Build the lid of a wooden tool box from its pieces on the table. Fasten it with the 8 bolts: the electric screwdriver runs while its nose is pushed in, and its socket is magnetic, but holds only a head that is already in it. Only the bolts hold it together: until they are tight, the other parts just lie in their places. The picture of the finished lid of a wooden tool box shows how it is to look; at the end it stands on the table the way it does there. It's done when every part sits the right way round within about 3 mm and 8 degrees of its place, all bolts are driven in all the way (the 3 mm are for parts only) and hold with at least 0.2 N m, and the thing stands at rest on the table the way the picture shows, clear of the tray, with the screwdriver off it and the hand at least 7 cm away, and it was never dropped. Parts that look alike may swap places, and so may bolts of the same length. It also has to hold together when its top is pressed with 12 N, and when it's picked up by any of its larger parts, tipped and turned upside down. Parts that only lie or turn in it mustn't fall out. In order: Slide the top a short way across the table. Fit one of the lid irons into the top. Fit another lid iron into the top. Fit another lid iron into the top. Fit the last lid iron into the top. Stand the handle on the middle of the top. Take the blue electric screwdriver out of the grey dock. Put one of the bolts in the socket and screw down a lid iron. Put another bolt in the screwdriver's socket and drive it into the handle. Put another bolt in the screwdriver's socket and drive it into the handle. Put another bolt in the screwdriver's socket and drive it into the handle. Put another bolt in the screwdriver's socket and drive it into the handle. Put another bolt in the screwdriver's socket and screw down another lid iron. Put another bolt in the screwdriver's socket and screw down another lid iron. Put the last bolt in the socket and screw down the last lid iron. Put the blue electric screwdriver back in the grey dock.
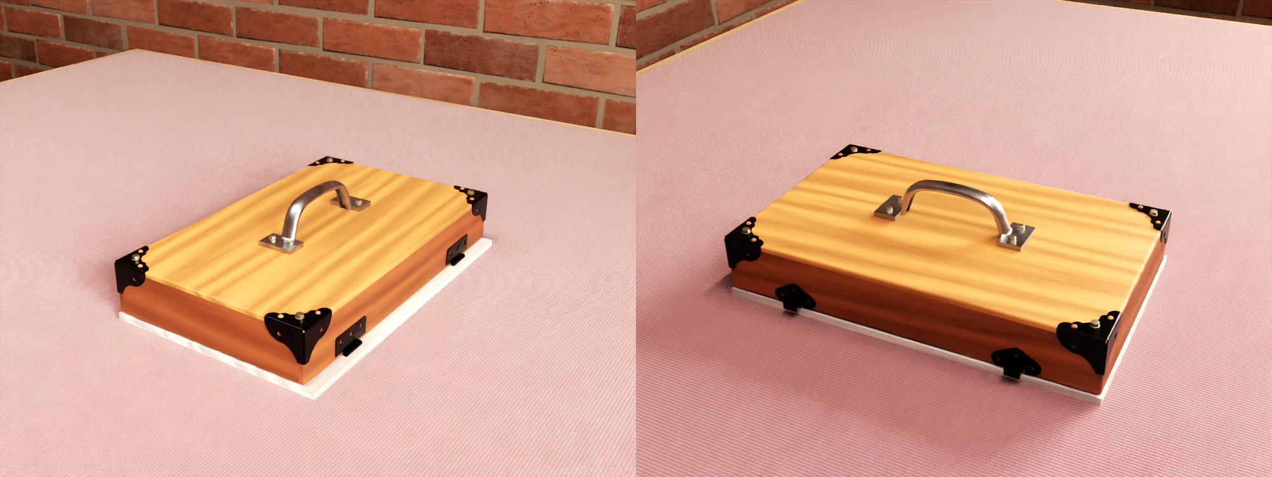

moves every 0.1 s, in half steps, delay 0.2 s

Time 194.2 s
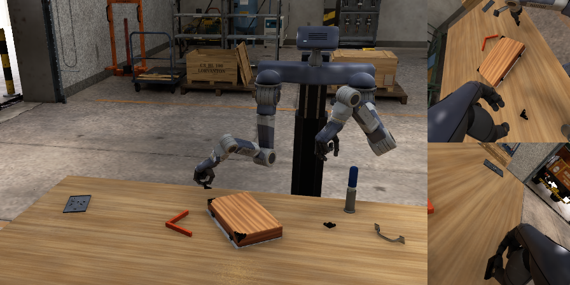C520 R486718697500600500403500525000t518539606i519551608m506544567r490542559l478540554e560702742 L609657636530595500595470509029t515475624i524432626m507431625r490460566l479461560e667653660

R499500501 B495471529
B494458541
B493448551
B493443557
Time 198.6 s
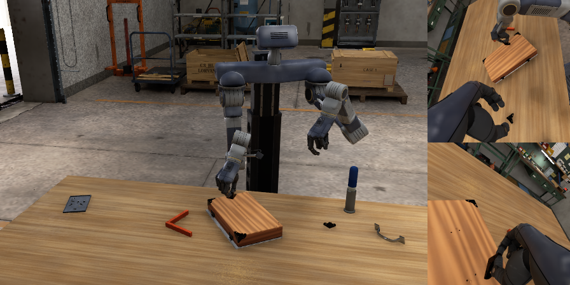C520 R517703641499600500451500413000t518539606i519551608m506544567r490542559l478540554e524700725 L604657651528595510586470542029t515475624i524432626m507431625r490460566l479461560e650653694

R563490468500464500500
R563490468500464500500
R565490469499464499500
R565490469499464499500
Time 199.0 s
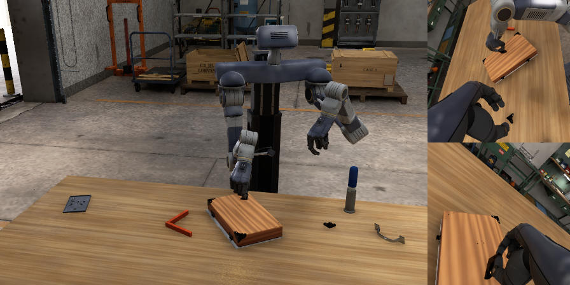C520 R532701634499600500477500403000t518539606i519551608m506544567r490542559l478540554e525698719 L604657651528595510586470542029t515475624i524432626m507431625r490460566l479461560e650653694

R565492469500464500500
R566494468499464499500
R562494470499466499500
R559494473499468499500
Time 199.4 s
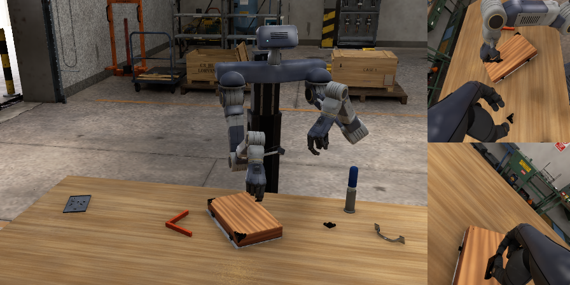C520 R546700627500600500505500400000t518539606i519551608m506544567r490542559l478540554e528695712 L604657651528595510586470542029t515475624i524432626m507431625r490460566l479461560e650653694

R554496476499470499500
R546498479500474500500
R537496482500478500500
R532496485499482499500
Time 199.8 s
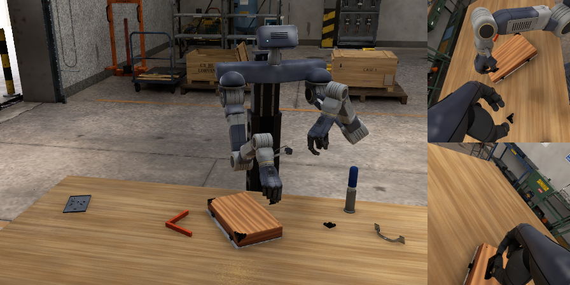C520 R558699621499600500527500404000t518539606i519551608m506544567r490542559l478540554e530691706 L604657651528595510586470542029t515475624i524432626m507431625r490460566l479461560e650653694

R526496489499486499500
R519498493499490499500
R511498497499494499500
hold
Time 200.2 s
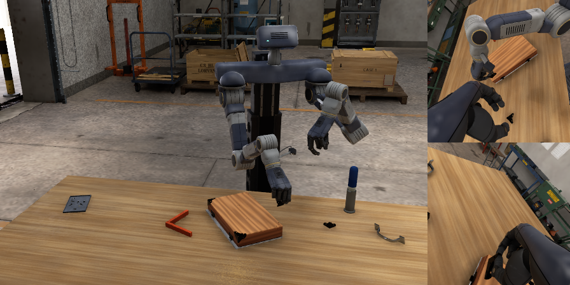C520 R564699618500600500538500407000t518539606i519551608m506544567r490542559l478540554e531689703 L604657651528595510586470542029t515475624i524432626m507431625r490460566l479461560e650653694

hold
R499498501500500500500
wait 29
R500500503
R504512504
R507524507
